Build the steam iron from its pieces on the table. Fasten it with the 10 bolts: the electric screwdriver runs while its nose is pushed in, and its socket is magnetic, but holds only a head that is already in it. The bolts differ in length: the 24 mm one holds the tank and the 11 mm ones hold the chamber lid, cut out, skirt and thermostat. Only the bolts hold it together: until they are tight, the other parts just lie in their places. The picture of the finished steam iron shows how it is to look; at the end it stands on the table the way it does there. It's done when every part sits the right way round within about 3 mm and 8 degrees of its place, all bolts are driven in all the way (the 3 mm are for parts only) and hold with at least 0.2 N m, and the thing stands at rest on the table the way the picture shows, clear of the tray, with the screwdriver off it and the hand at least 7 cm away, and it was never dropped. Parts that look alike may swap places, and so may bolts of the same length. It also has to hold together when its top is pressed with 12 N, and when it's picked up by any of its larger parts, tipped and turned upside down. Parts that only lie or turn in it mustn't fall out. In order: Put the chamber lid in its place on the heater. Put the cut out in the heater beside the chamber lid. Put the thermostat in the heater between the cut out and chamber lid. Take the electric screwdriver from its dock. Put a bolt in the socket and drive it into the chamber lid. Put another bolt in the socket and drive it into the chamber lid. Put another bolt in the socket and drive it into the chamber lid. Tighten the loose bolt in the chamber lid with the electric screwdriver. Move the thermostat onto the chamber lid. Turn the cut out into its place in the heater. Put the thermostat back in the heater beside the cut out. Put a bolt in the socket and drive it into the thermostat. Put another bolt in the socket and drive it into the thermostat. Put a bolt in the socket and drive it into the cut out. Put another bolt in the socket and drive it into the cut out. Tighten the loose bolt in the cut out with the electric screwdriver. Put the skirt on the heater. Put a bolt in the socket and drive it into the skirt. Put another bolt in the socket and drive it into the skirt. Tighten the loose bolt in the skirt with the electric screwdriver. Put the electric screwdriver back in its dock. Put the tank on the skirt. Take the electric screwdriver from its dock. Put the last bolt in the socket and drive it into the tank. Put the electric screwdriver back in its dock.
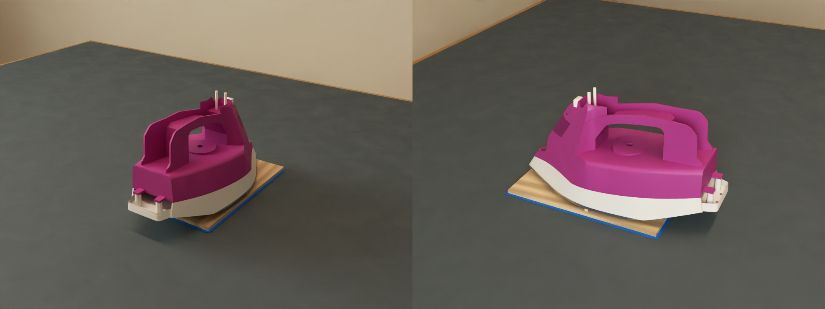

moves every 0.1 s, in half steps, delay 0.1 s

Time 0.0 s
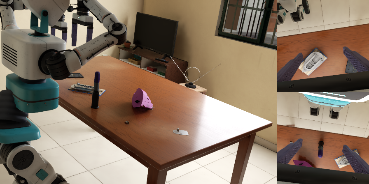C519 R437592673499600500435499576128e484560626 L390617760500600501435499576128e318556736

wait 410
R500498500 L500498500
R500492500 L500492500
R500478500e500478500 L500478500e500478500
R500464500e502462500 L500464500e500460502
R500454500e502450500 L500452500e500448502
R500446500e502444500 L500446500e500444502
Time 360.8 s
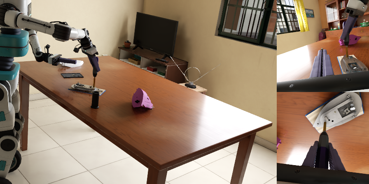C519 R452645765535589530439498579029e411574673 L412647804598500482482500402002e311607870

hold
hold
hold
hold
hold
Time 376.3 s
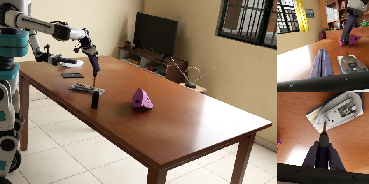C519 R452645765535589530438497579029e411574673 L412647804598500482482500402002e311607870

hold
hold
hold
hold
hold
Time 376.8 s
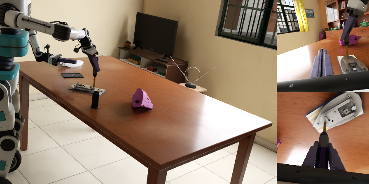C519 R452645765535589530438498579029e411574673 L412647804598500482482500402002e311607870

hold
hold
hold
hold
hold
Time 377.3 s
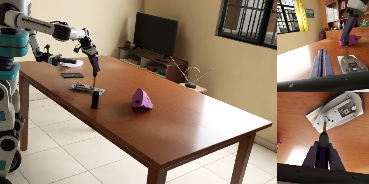C519 R452645765535589530439498579029e411574673 L412647804598500482482500402002e311607870

hold
hold
hold
hold
hold
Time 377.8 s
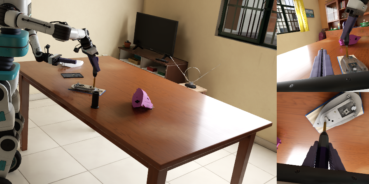C519 R452645765535589530438497579029e411574673 L412647804598500482482500402002e311607870

hold
hold
hold
hold
hold
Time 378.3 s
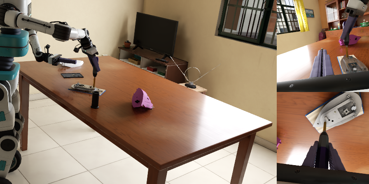C519 R452645765535589530439498579029e411574673 L412647804598500482482500402002e311607870

hold
hold
hold
hold
hold
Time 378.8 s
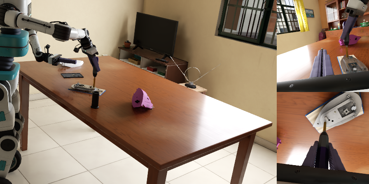C519 R452645765535589530439498579029e411574673 L412647804598500482482500402002e311607870

hold
hold
hold
hold
hold
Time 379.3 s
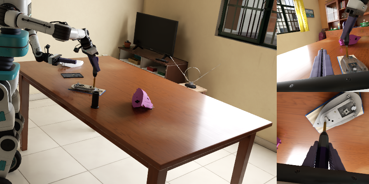C519 R452645765535589530439498579029e411574673 L412647804598500482482500402002e311607870

hold
hold
hold
hold
hold
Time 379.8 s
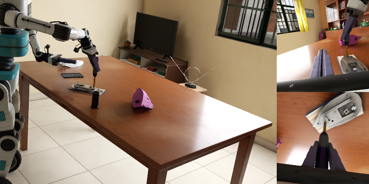C519 R452645765535589530438498579029e411574673 L412647804598500482482500402002e311607870

hold
hold
hold
hold
hold
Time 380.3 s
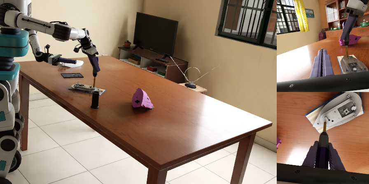C519 R452645765535589530438498579029e411574673 L412647804598500482482500402002e311607870

hold
hold
hold
hold
hold
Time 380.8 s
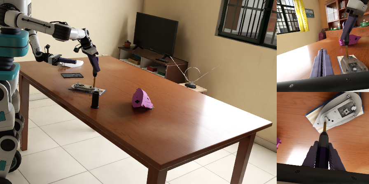C519 R452645765535589530439498579029e411574673 L412647804598500482482500402002e311607870

hold
hold
hold
hold
hold
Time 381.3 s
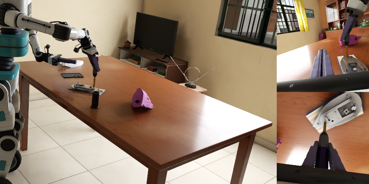C519 R452645765535589530438498579029e411574673 L412647804598500482482500402002e311607870

hold
hold
hold
hold
hold
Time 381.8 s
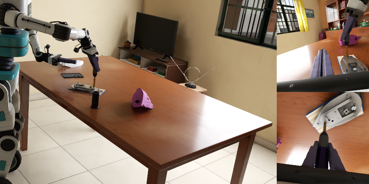C519 R452645765535589530438497579029e411574673 L412647804598500482482500402002e311607870

hold
hold
hold
hold
hold
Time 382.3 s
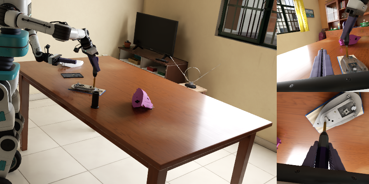C519 R452645765535589530439498579029e411574673 L412647804598500482482500402002e311607870

hold
hold
hold
hold
hold
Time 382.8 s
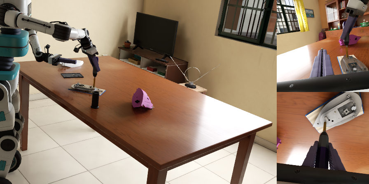C519 R452645765535589530438498579029e411574673 L412647804598500482482500402002e311607870

hold
hold
hold
hold
hold
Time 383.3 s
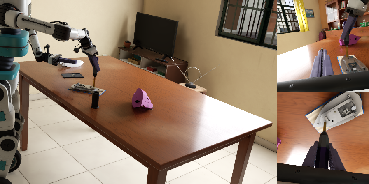C519 R452645765535589530438498579029e411574673 L412647804598500482482500402002e311607870

hold
hold
hold
hold
hold
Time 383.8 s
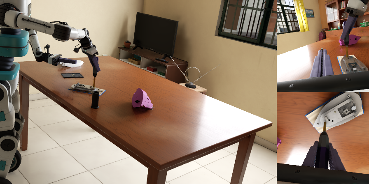C519 R452645765535589530439498579029e411574673 L412647804598500482482500402002e311607870

hold
hold
hold
hold
hold
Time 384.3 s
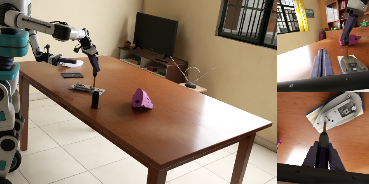C519 R452645765535589530439498579029e411574673 L412647804598500482482500402002e311607870

hold
hold
hold
hold
hold
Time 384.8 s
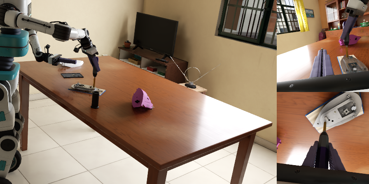C519 R452645765535589530439498579029e411574673 L412647804598500482482500402002e311607870

hold
hold
hold
hold
hold
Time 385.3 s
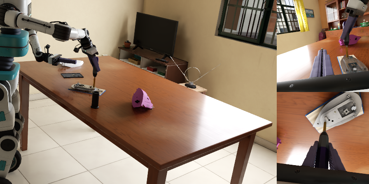C519 R452645765535589530438498579029e411574673 L412647804598500482482500402002e311607870

hold
hold
hold
hold
hold
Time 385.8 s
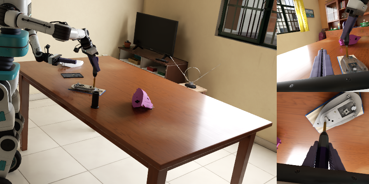C519 R452645765535589530438498579029e411574673 L412647804598500482482500402002e311607870

hold
hold
hold
hold
hold
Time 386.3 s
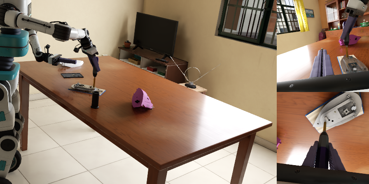C519 R452645765535589530438498579029e411574673 L412647804598500482482500402002e311607870

hold
hold
hold
hold
hold
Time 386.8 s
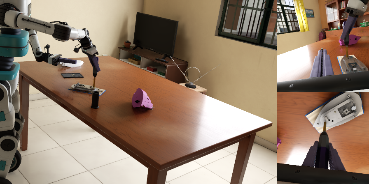C519 R452645765535589530439498579029e411574673 L412647804598500482482500402002e311607870

hold
hold
hold
hold
hold
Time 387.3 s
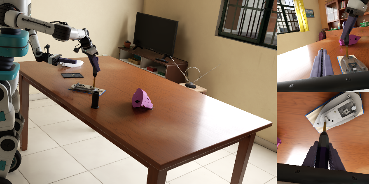C519 R452645765535589530439498579029e411574673 L412647804598500482482500402002e311607870

hold
hold
hold
hold
R502506496
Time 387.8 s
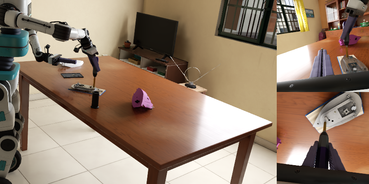C519 R452645765535589530439498579029e411574673 L412647804598500482482500402002e311607870

R502504498
R502498498
R500494500
R500492500
R500488500
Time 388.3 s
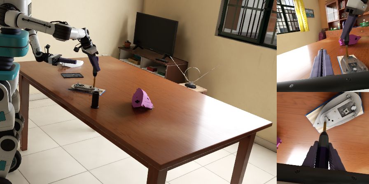C519 R452644765535589529439498579029e411574674 L412648804598500482482500402002e311607870

R500488500
hold
hold
hold
hold
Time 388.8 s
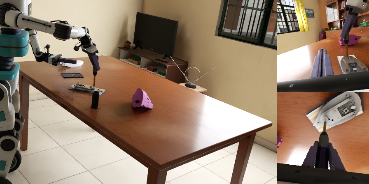C519 R452643766535589529439499579029e412573674 L412647804598500482482500402002e311607870

hold
hold
hold
hold
hold
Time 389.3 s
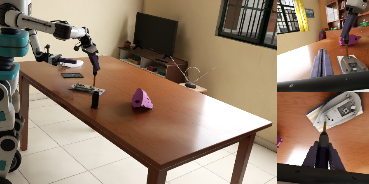C519 R452643766535589529439499579029e412573674 L412647804598500482482500402002e311607870

hold
hold
hold
hold
hold
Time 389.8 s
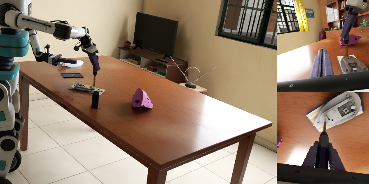C519 R452643766535589529439499579029e412573674 L412648804598500482482500402002e311607870

hold
hold
hold
hold
hold
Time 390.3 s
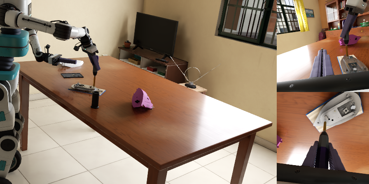C519 R452643766535589529439499579029e412573674 L412648804598500482482500402002e311607870

hold
hold
hold
hold
hold
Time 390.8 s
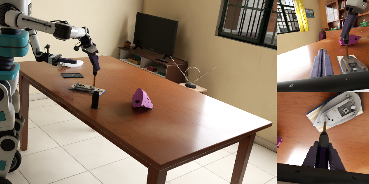C519 R452643766535589529439499579029e412573674 L412648804598500482482500402002e311607870

hold
hold
hold
hold
hold
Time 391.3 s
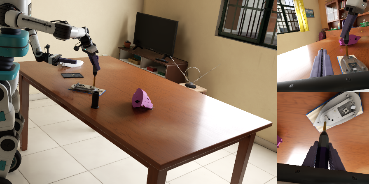C519 R452643766535589529439499579029e412573674 L412648804598500482482500402002e311607870

hold
hold
hold
hold
hold
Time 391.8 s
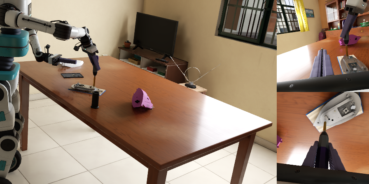C519 R452643766535589529439499579029e412573674 L412648804598500482482500402002e311607870

hold
hold
hold
hold
hold
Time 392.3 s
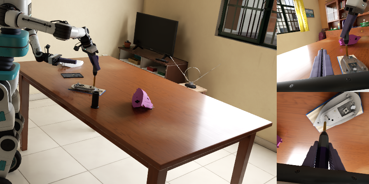C519 R452643766535589529439499579029e412573674 L412648804598500482482500402002e311607870

hold
hold
hold
hold
hold
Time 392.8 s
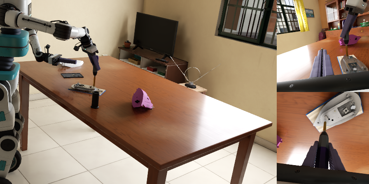C519 R452643766535589529439499579029e412573674 L412648804598500482482500402002e311607870

hold
hold
hold
hold
hold
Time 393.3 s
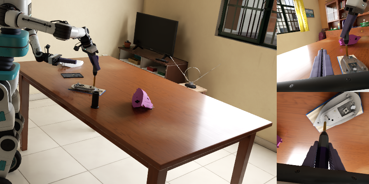C519 R452643766535589529439499579029e412573674 L412648804598500482482500402002e311607870

hold
hold
hold
hold
hold
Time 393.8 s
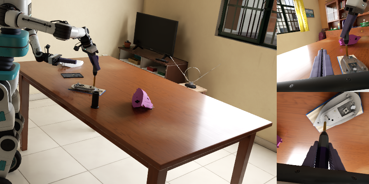C519 R452643766535589529439499579029e412573674 L412648804598500482482500402002e311607870

hold
hold
hold
hold
hold
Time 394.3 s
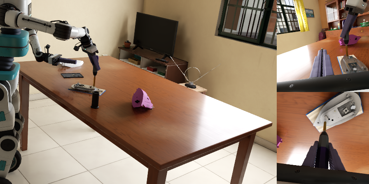C519 R452643766535589529439499579029e412573674 L412648804598500482482500402002e311607870

hold
hold
hold
hold
hold
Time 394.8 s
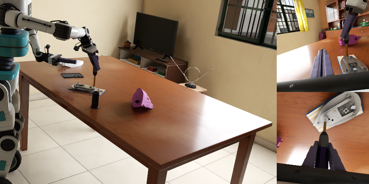C519 R452643766535589529439499579029e412573674 L412648804598500482482500402002e311607870

hold
hold
hold
hold
hold
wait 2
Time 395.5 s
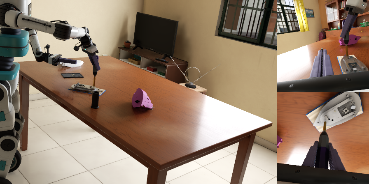C519 R452643766535589529439499579029e412573674 L412648804598500482482500402002e311607870

hold
hold
hold
hold
hold
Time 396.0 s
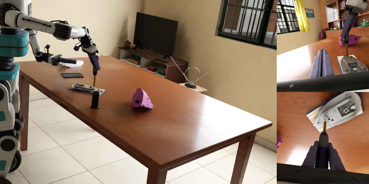C519 R452643766535589529439499579029e412573674 L412648804598500482482500402002e311607870

hold
hold
hold
hold
hold
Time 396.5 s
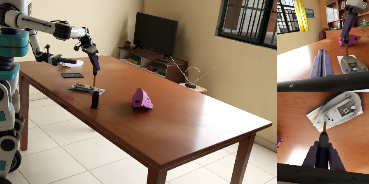C519 R452643766535589529439499579029e412573674 L412648804598500482482500402002e311607870

hold
hold
hold
hold
hold
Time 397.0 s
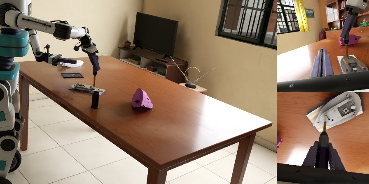C519 R452643766535589529439499579029e412573674 L412648804598500482482500402002e311607870

hold
hold
hold
hold
hold
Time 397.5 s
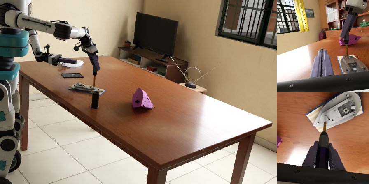C519 R452643766535589529439499579029e412573674 L412648804598500482482500402002e311607870

hold
hold
hold
hold
R498498498
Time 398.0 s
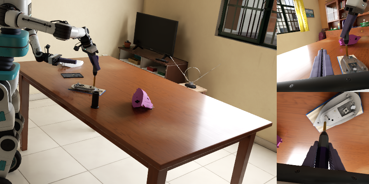C519 R452643766535589529439499579029e412573674 L412648804598500482482500402002e311607870

R498498496
hold
R500500496
hold
hold
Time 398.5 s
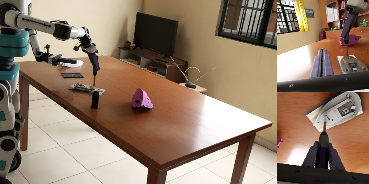C519 R452643765536589529439498579029e412573673 L412648804598500482482500402002e311607870

hold
hold
hold
hold
hold
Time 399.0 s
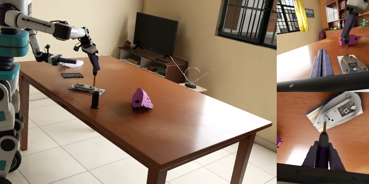C519 R452643765536589529439498579029e411573673 L412648804598500482482500402002e311607870

hold
hold
hold
hold
hold
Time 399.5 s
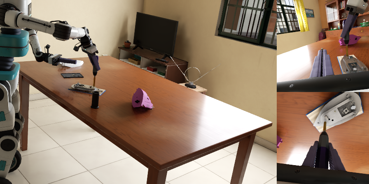C519 R452643765536589529439498579029e411573673 L412648804598500482482500402002e311607870

hold
hold
hold
hold
hold
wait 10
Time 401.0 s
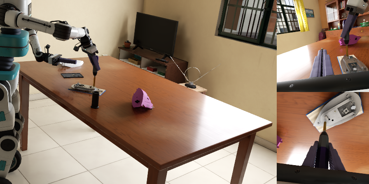C519 R452643765536589529439498579029e411573673 L412648804598500482482500402002e311607870

hold
hold
hold
hold
hold
